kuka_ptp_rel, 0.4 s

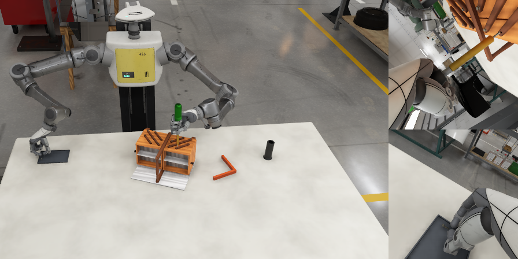R joints 24 81 -49 125 38 -90 143, 518 -496 23, 20 11 -97, 11 -99 -9, 0, tips 18 40 121, 19 62 123, 7 47 78, -11 43 70. L joints 45 51 -32 86 -52 39 26, 746 153 291, 89 -44 -8, 45 89 11, 0, tips 23 -65 115, 22 -42 71, 6 -40 72, -10 -39 64. Torso joints 634. Base. Camera 2077 -5 1333, -78 15 -60, 15 99 5

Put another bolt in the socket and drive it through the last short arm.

R: PTP_REL {A1 0.44, A2 -1.99, A3 -0.69, A4 -3.00, A5 -1.13, A6 0.84, A7 -1.13}
R: SET_thumb({thumb_x 0.2, thumb_y 1.2, thumb_z -0.6})
R: SET_index({index_x 0.0, index_y -1.1, index_z -0.6})
R: SET_middle({middle_x 0.0, middle_y 0.0, middle_z -1.0})
R: SET_ring({ring_x 0.0, ring_y 0.5, ring_z -1.2})
L: PTP_REL {A1 -0.08, A2 -0.55, A3 -0.06, A4 -0.67, A5 0.06, A6 0.14, A7 -0.72}
